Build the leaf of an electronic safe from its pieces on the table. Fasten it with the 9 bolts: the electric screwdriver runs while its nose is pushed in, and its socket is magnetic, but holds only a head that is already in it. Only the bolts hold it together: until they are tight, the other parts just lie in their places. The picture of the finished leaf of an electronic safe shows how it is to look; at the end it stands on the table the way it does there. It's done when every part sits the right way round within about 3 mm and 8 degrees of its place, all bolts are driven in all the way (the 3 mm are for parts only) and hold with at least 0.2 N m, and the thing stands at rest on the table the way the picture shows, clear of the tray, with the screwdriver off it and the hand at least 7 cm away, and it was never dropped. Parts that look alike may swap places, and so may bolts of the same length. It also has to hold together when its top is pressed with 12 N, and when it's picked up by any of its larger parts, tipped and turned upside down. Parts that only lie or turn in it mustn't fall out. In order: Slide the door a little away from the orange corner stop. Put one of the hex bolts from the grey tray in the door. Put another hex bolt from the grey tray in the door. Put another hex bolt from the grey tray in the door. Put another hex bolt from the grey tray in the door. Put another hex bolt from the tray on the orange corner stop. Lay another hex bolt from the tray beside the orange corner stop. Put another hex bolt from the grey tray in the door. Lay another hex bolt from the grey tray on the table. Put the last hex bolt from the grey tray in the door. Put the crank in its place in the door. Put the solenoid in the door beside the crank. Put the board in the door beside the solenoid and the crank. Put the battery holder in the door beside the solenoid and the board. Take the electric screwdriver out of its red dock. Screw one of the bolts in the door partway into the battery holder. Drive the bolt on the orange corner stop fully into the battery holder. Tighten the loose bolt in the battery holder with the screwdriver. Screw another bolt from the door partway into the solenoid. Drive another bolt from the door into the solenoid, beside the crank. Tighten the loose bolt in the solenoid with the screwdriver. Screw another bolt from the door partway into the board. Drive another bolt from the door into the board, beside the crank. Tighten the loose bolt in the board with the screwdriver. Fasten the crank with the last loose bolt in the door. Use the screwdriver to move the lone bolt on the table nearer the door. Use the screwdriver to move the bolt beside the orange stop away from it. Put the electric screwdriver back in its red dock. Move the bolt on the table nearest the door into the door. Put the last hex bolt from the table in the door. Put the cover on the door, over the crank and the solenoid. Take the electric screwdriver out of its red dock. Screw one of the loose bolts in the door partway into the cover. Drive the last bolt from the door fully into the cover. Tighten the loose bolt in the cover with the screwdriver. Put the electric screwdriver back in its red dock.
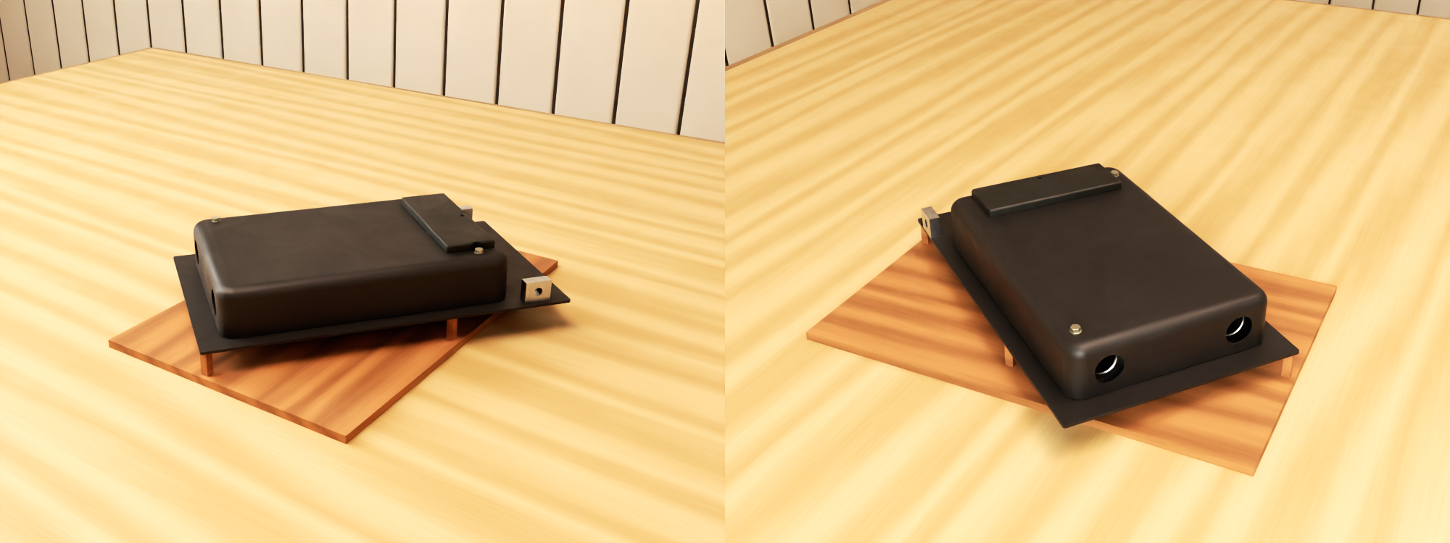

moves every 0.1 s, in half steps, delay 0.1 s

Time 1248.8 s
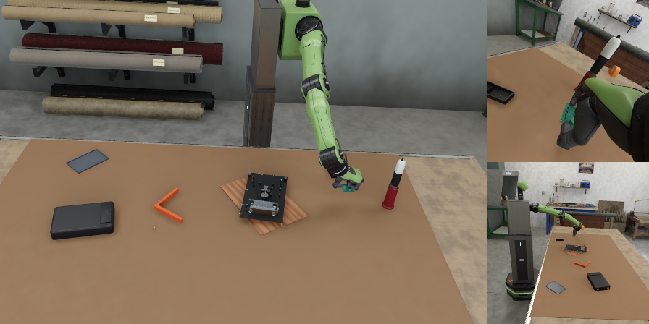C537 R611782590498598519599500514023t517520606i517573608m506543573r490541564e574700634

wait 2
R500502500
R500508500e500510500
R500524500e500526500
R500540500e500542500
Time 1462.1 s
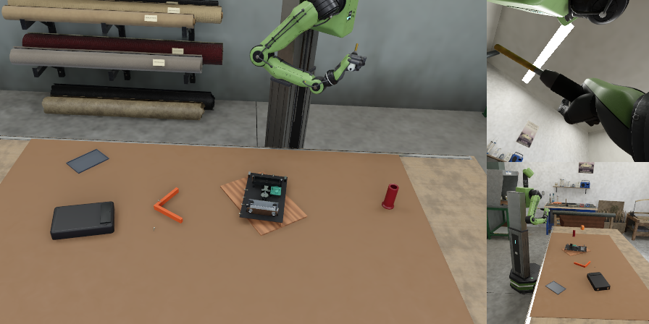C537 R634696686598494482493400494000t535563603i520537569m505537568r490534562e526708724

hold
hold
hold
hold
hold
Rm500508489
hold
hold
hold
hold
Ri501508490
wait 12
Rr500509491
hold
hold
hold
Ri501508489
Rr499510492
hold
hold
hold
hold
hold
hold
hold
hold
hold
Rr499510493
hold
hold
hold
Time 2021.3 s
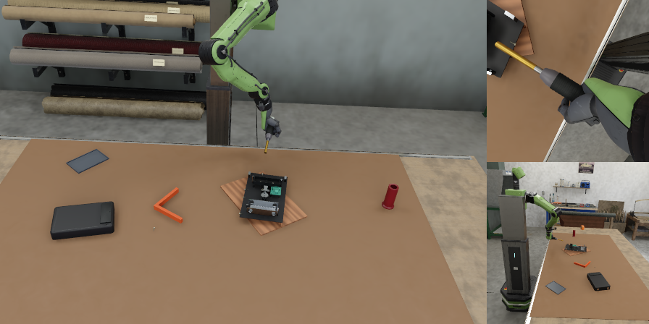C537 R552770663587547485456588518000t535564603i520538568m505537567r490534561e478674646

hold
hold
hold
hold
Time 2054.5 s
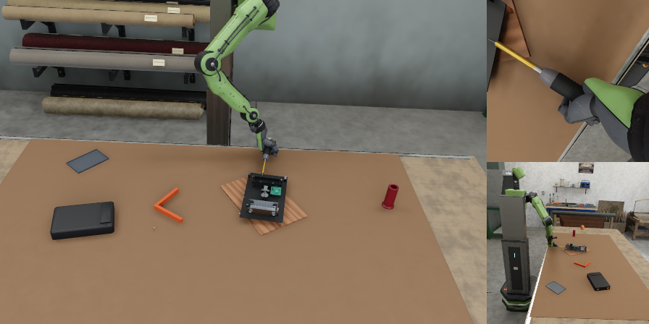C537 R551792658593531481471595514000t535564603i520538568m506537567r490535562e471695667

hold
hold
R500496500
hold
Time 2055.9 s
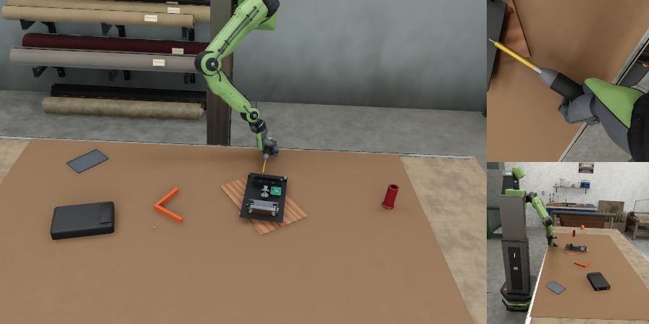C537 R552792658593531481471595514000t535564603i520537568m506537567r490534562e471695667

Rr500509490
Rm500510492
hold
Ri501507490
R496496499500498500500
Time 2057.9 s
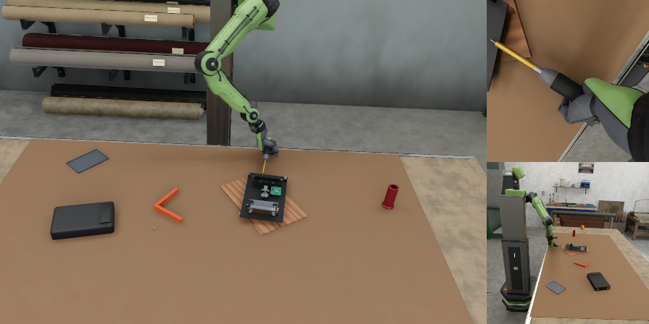C537 R551792657593531482471595514000t535564603i520538568m505537567r491534561e471695667

R499494506m501509491
R501494506
R501492506
R503492504
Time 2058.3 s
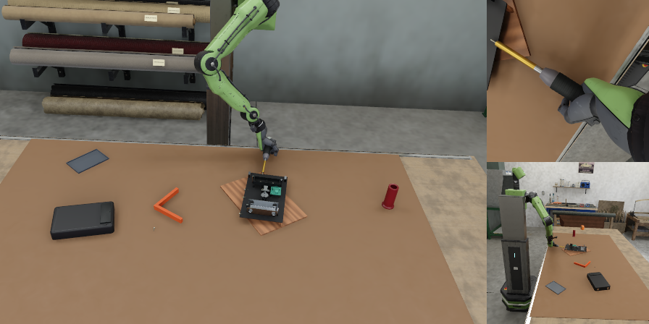C537 R552791658593531482471595514000t535564603i520538568m506537567r490534561e470695667

R504492502500500502500
R502494500i502507490
hold
hold
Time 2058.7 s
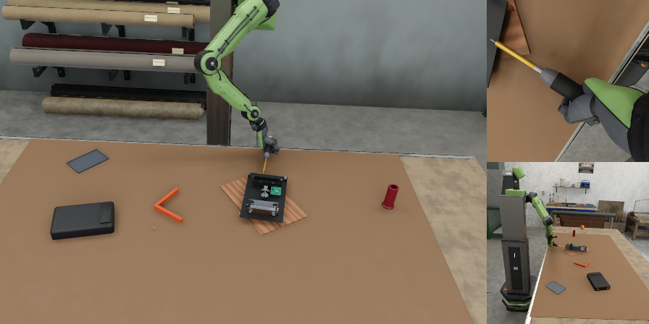C537 R552790659593531482471595514000t535564603i520538568m506537567r491534561e470694667

Ri501507490
hold
Rr499510493
Rm499509491
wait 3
Ri500507490
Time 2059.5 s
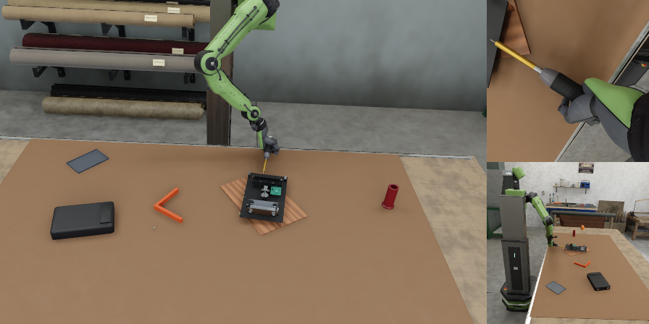C537 R552790659593531482471595514000t535564603i520538568m505537567r490534561e470694667

hold
hold
Rr499509492
hold
Ri501507490m501509491
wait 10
Rm500509491
hold
hold
hold
hold
Rm499509491
hold
Ri502507489r500510493
hold
hold
hold
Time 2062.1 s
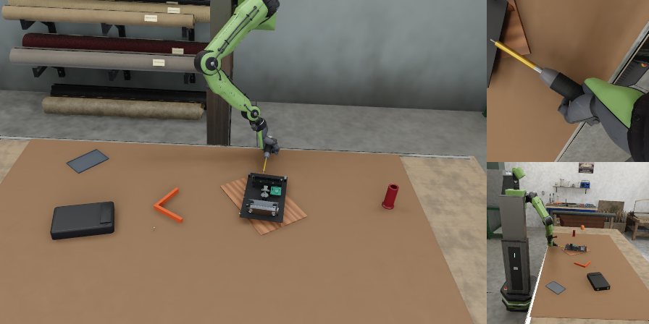C537 R552790659593531482471595514000t535564603i520538568m506537567r491534561e470694667

Rm500509491
Ri501507489
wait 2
Rm501509491r499509492
Ri500507489
R500496500
R501478492499502508500
R504452484498504516500
R507426489499506522500
R510410497499508524500
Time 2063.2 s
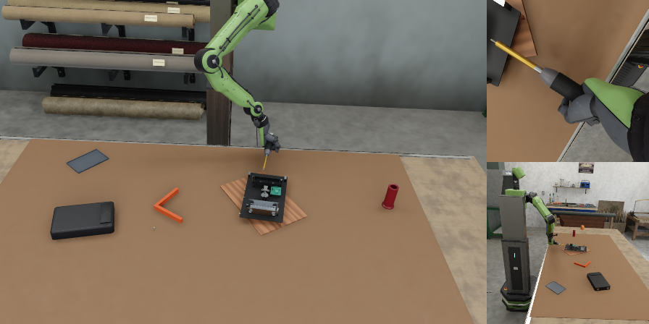C537 R553784657591537480465593514000t535564603i520538568m506537567r491534561e471690661

R530416504500516516500r498510493
R552434505502526502500m499509492
R571462499506530487500
R578488492509528477500i501507489
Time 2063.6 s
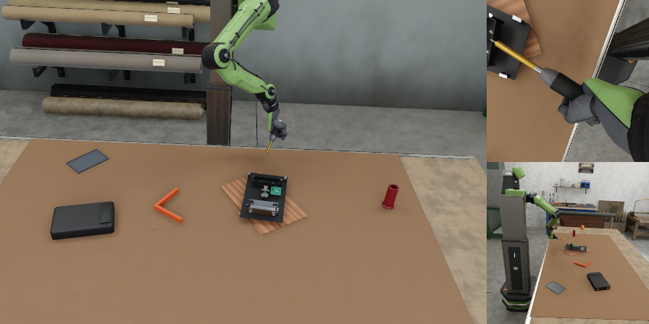C537 R560769657585543469461590521000t535564603i520538568m505537567r490534561e480678646

R580500488512526473500
R584502489512526473500
R588498493513524474500r500509492
R589496497515524474500
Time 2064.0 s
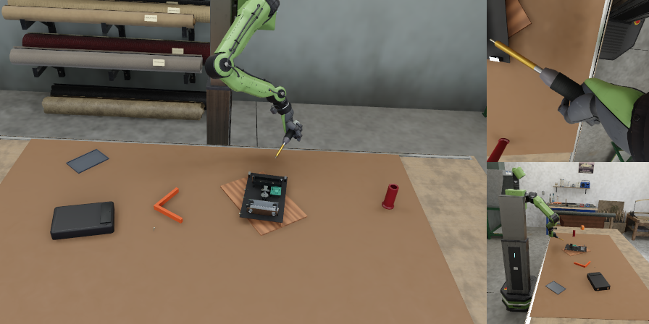C537 R577768654584530455485593534000t535564603i520538568m505537567r490534561e483690652

R589492499515522474500m501509491
R590490504517522474500
R592490508520520472500
R595490514522520473500
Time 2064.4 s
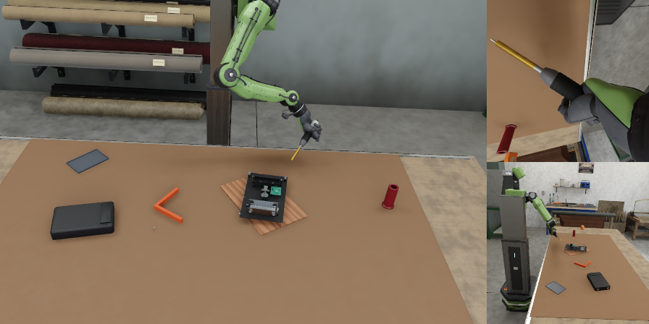C537 R596767653581519445510589545000t535564603i520538568m506537567r491534561e490704660

R594486520521518475500
R595478528523516475500
R593474532523514475500r499510493
R593472532525512475500
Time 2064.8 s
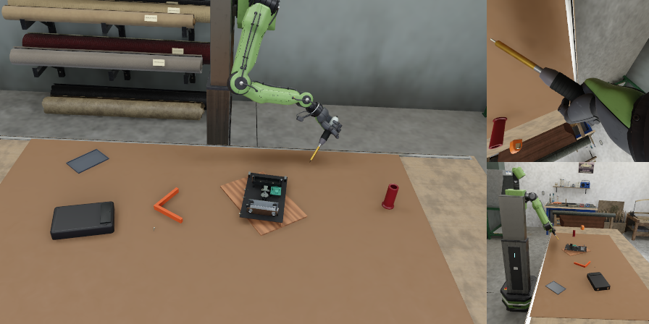C537 R617763657576513437533576555000t535564603i520538568m506537567r491534561e502717671

R594468534525512475500
R596464539525510475500m499509491
R593458544523508477500
R588454550523506479500
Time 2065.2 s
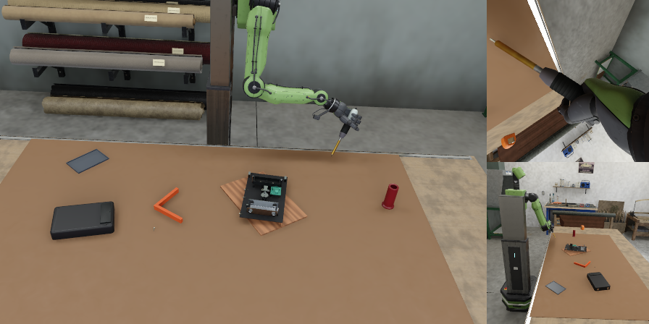C537 R638756663573510433551558564000t535564603i520538568m505537567r491534561e518724680

R582448553523504479500
R578448552523504479500
R576444552523502481500
R576440552523502481500i502507489
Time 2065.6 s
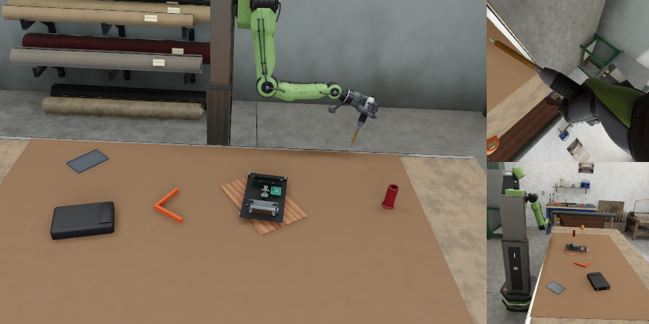C537 R655746673572510432561538570000t535564603i520538568m505537567r491534561e532727690

R572436554521500480500
R568434555520500482500m500509491
R565436557520498484500
R564438555518498484500
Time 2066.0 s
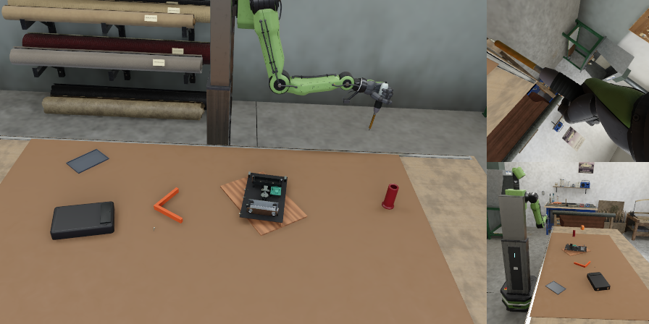C537 R671733683573510433565519574000t535564603i520538568m505537567r491534561e546726698

R552446549516498486500i501507490
R539452539513498490500
R521470527509498495500m501509492
R508484513
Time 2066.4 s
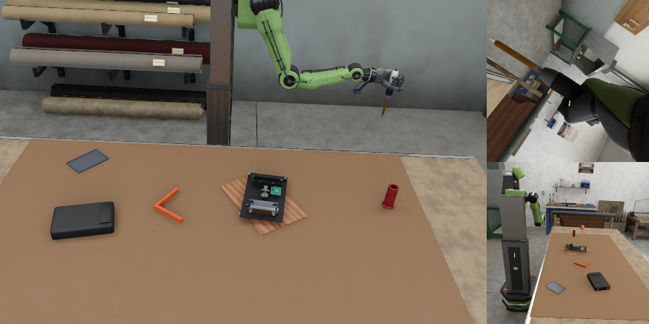C537 R681722692575509435565505576000t535564603i520538568m505537567r491534561e557724705

Ri500507489
hold
hold
R498498502502500500500m500509491 E501500
E512499
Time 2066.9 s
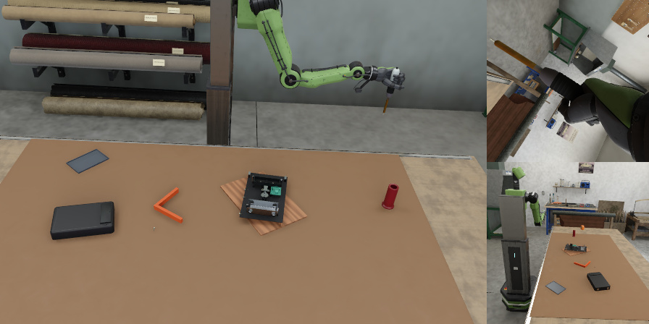C537 R682722693575510435565505576000t535564603i520538568m506537567r491534561e558723706

E537497
E570494
Rm499509491 E604491
E630489
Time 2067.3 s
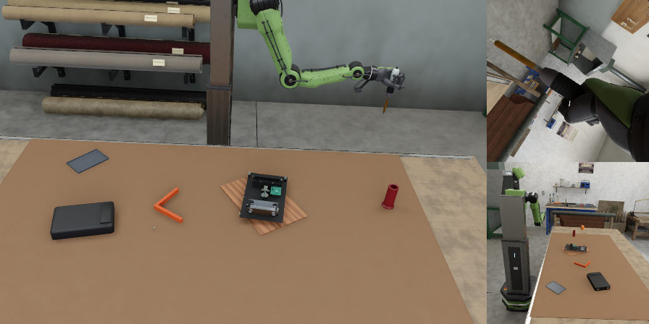C537 R682722693575510435565504576000t535564603i520538568m506537567r491534561e558723706

Ri501507490 E646488
E648487
E637488
E613490
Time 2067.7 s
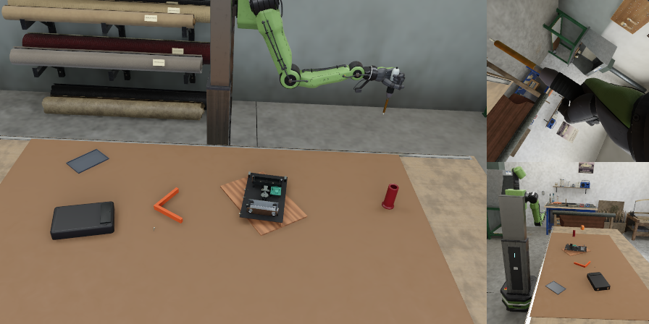C537 R682722693575510435565504576000t535564603i520538568m505537567r491534561e558723706

E580493
hold
Rm500509492
hold
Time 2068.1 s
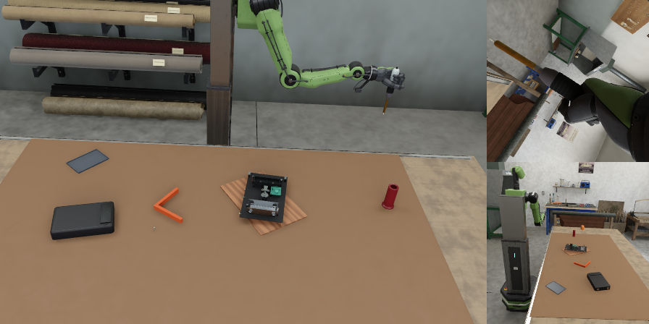C537 R682722693575510435565504576000t535564603i520538568m505537567r491534561e558723706

hold
Rm501509491
hold
hold
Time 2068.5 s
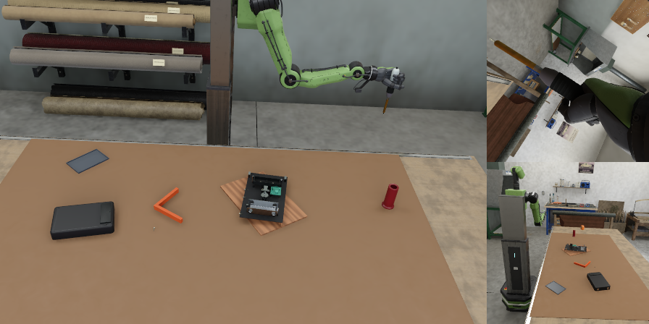C537 R682722693575510435565504576000t535564603i520538568m506537567r491534561e558723706

hold
B503500500
B512500500
Rm500509491 B524500501
R508502504 B536500501
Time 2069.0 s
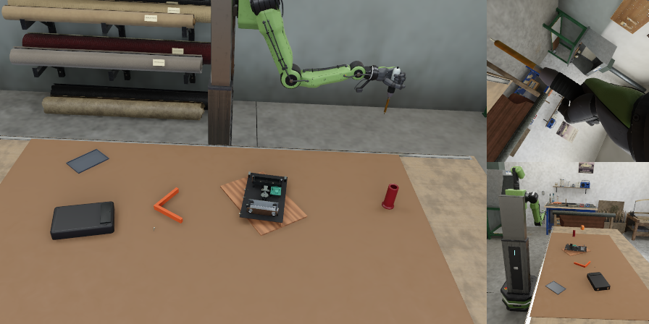C537 R683721693575509435565504576000t535564603i520538568m506537567r491534561e559723706

B546500502
B555500502
R503500501 B562500502
R501500502 B567500502
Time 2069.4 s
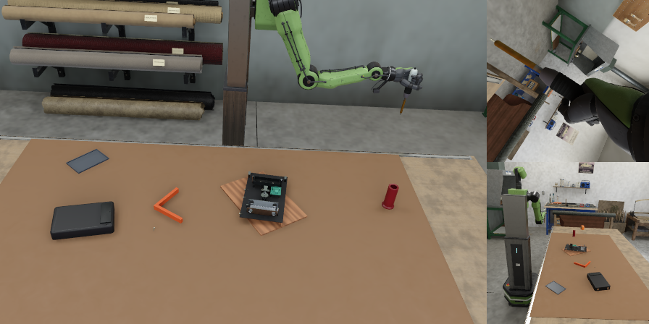C537 R705721693576510435565504576000t535564603i520538568m506537567r491534561e578723706

Rm499509491r498509492 B569500502
B569500502
R501498502 B567500502
B562500502
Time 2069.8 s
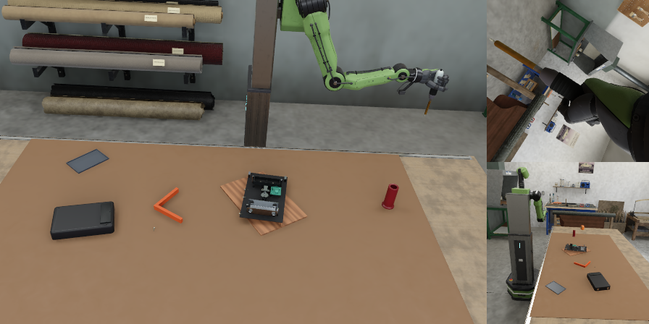C537 R734722694576510436564504577000t535564603i520538568m505537567r490534561e606723706

R497496503 B555500502
Ri502507490r500510493 B546500502
R494496502 B535500501
R494496500 B523500501
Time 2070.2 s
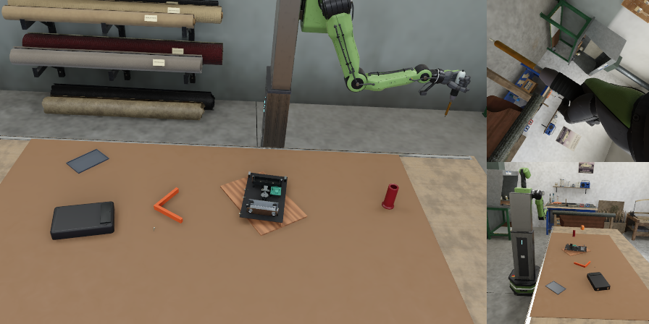C537 R756722695576510436564504577000t535564603i520538568m505537567r490534561e630723706

R491494499i501507490m501509492 B511500500
R491494497 B503500497
R490494489 B500500491
R488496477502502499500 B499500483
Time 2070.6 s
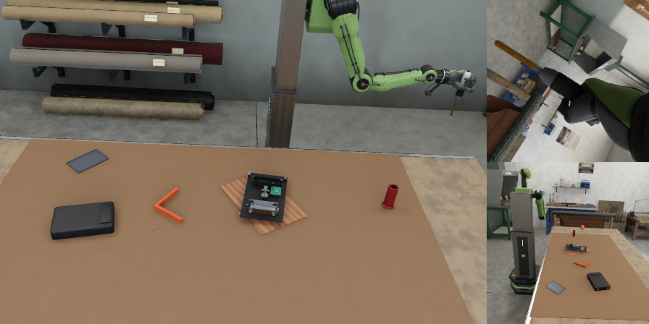C537 R759722693576510436564504577000t535564603i520538568m506537567r491534561e636723705

R488500466 B500500475
R485500459501504502500 B500500468
R482498458501504502500 B500500462
R482498460501504502500 B500500455
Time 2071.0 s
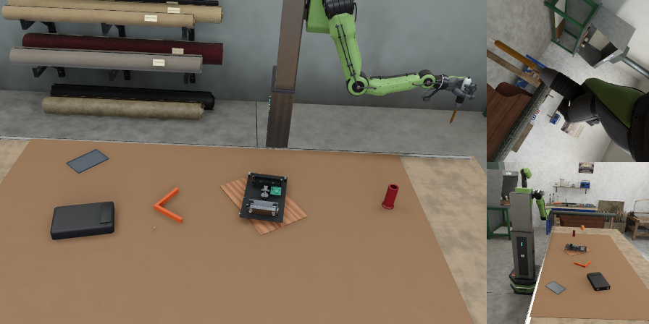C537 R751722673569510429571504570000t535564603i520538568m506537567r491534561e630724697

R480496463i500507490m499509491 B500500448
R478496464501504502500 B500500442
R479498464501504502500 B500500437
R477498469 B500500432
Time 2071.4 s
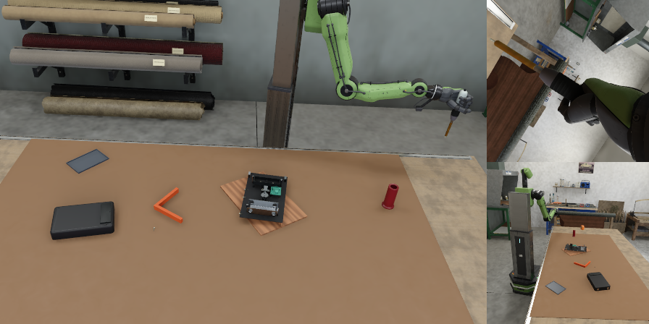C537 R729722637553511416584504554000t535564603i520538568m505537567r491534561e614723683

R478496474501504502500 B500500427
R479496478 B500500423
R479496481i501507490 B500500419
R481500485501502501500m500509491 B500500416
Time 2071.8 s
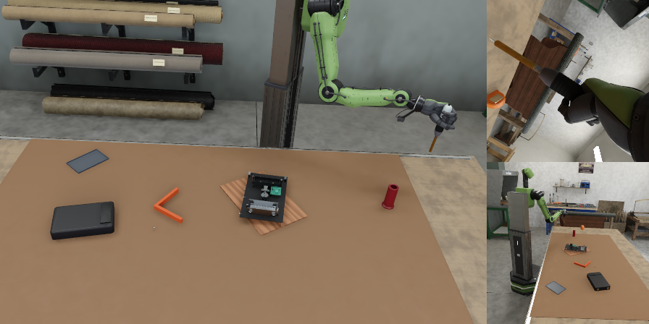C537 R700721608535511407593505535000t535564603i520538568m505537567r491534561e599723676

R482498487503502500500 B500500414
R487498491 B500500412
R489496494502502501500 B500500411
R492498497 B500500411
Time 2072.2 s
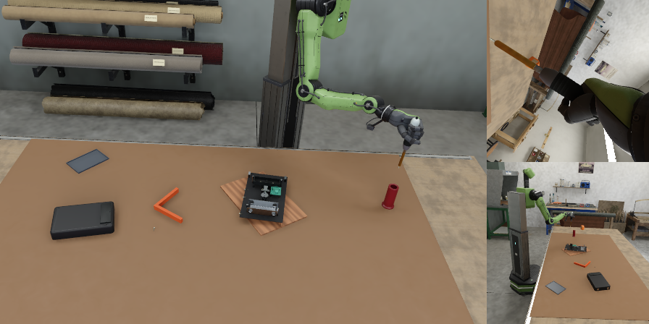C537 R651721579506512401600505507000t535564603i520538568m505537567r491534561e570722673

B500500412
B500500413
R503498503m501509492 B500500414
R507498505 B500500416
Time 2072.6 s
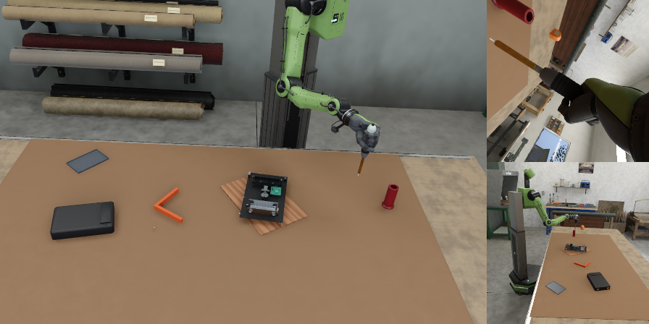C537 R611721569484512402599505484000t535564603i520538568m505537567r491534561e555722677

R511498505 B500500419
R516498503500498500500 B500500422
R520498503i501507490 B500500427
R526498503500498498500m500509491 B500500432
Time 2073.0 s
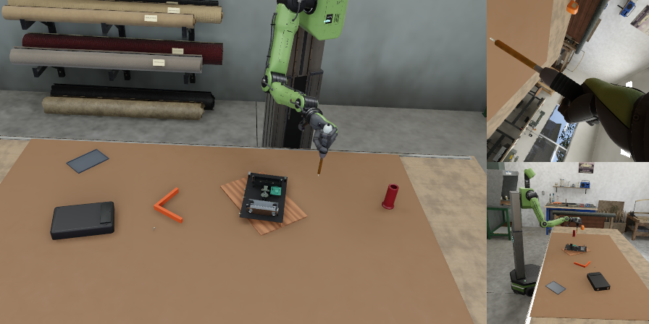C537 R570721567463511408593505463000t535564603i520538568m506537567r491534561e540722686

R530500502500498500500 B500500437
R532500500500498500500 B500500442
R534500499500498500500 B500500448
R538500497500496498500 B500500455
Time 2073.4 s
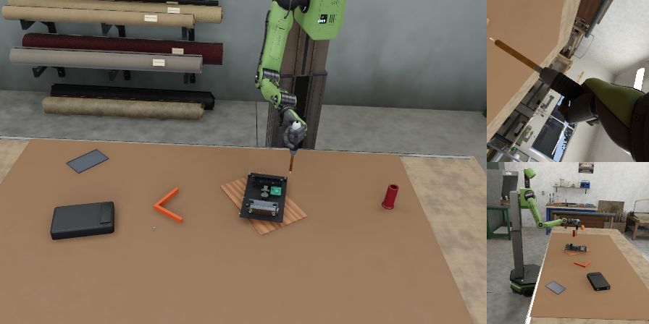C537 R543721572448511415586505448000t535564603i520538568m506537567r491534561e532723695

R542500495m499509492 B500500462
R543498493500496500500 B500500469
R545498492500496500500 B500500476
R545500491500496500500 B500500483
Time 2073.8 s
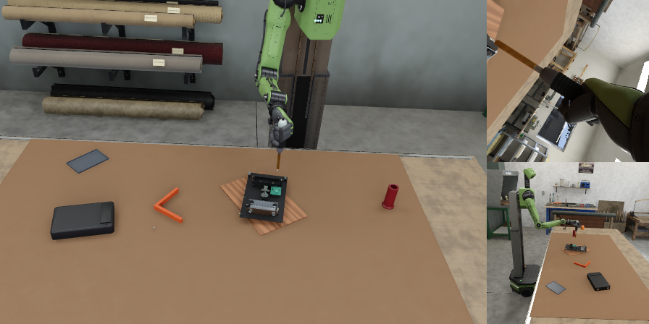C537 R532721575442510419581504442000t535564603i520538568m505537567r491534561e532723699

R547500490500496500500 B500500491
R547498491500496500500r498509492
R543498492500496498500
R532500495
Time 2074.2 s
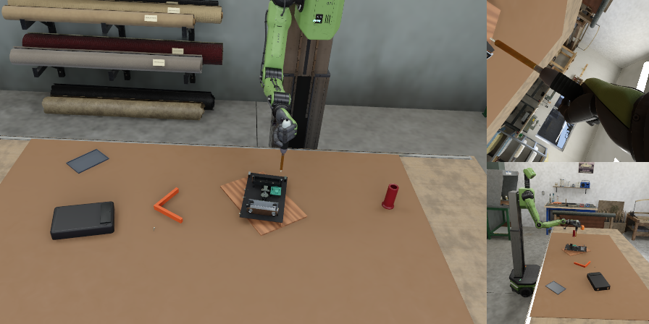C537 R537721574442509419581504442000t535564603i520538568m505537567r490534561e538724699

R522500497500498500500
hold
Rr500510493
Rm500509491
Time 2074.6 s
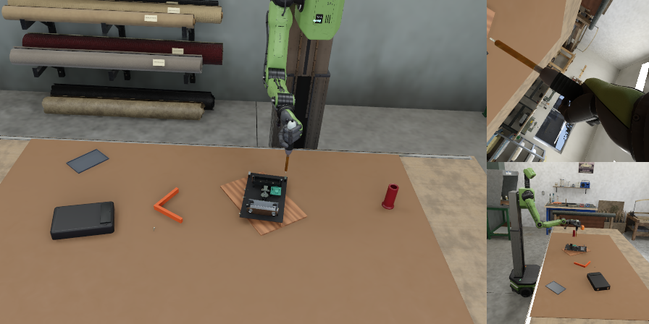C537 R541722573443509418582504443000t535564603i520538568m505537567r491534561e541723698

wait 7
Rm501509492
hold
hold
hold
hold
hold
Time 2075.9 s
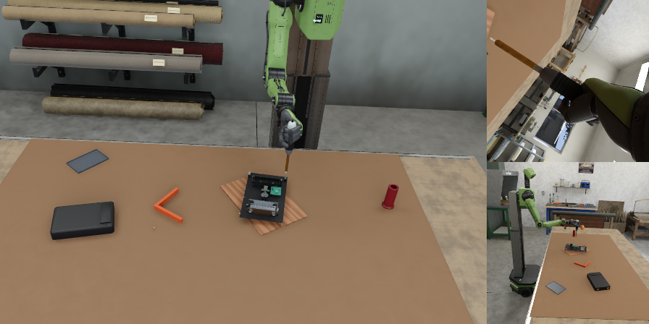C537 R541722573443509418582504443000t535564603i520538568m506537567r491534561e541723698

Rm499509492
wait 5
Rm500509491
hold
hold
Rr498509493
hold
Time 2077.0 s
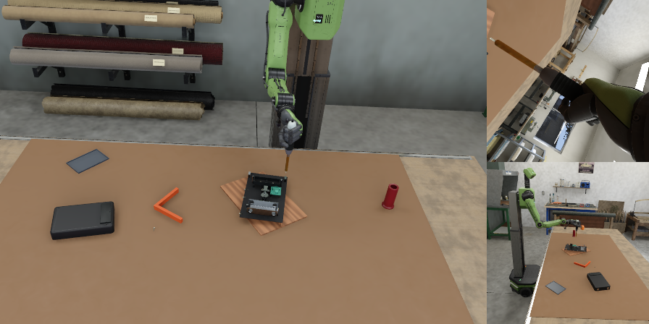C537 R541722573443509418582504443000t535564603i520538568m505537567r490534561e541723698

hold
hold
hold
Rr500510493
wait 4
Rm500509492
hold
hold
hold
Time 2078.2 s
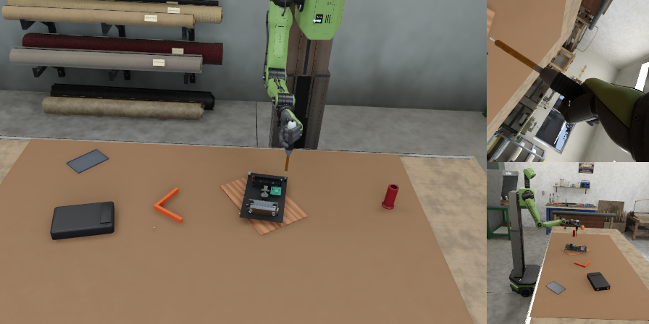C537 R541722573443509418582504443000t535564603i520538568m505537567r491534561e541723698

hold
hold
R494502501
R477510505500502500500
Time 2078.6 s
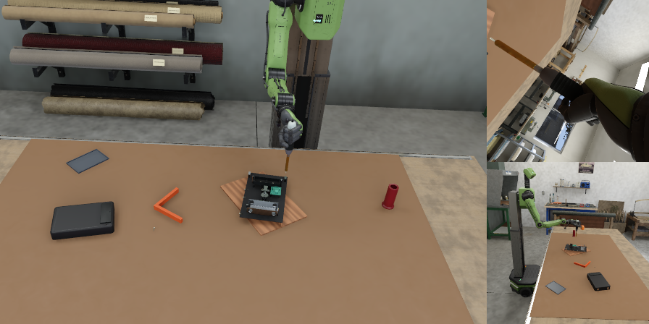C537 R540722573443509418582504443000t535564603i520538568m505537567r491534561e541723698

R455522511500504498500
R438536515500504498500
R436544515501504498500
R455552510
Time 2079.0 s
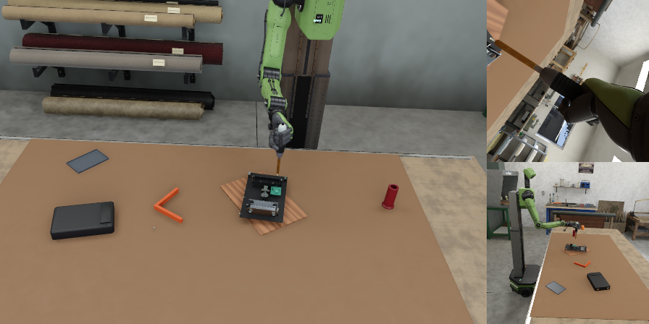C537 R531727575441509420581503441000t535564603i520538568m505537567r491534561e535724700

R479556505r499509492
R495550503
R499536502
R500518502
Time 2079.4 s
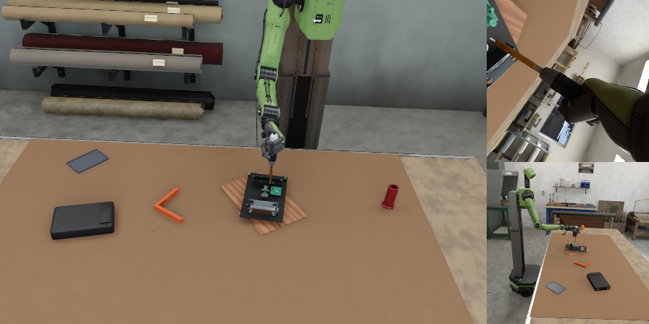C537 R526739577440509420580503440000t535564603i520538568m505537567r491534561e532724702

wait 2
R502498501
hold
Rr499510493
hold
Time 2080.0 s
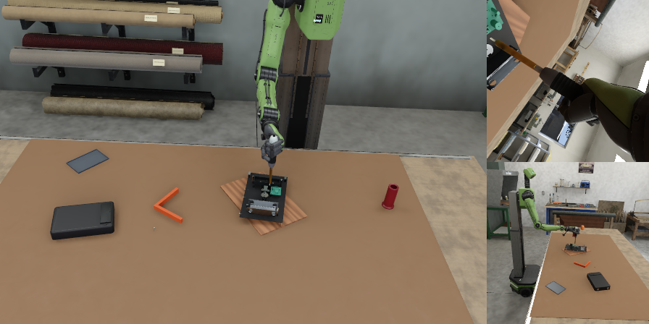C537 R526740577440509420580503440000t535564603i520538568m505537567r491534561e532724702

hold
hold
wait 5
Rm500509491
hold
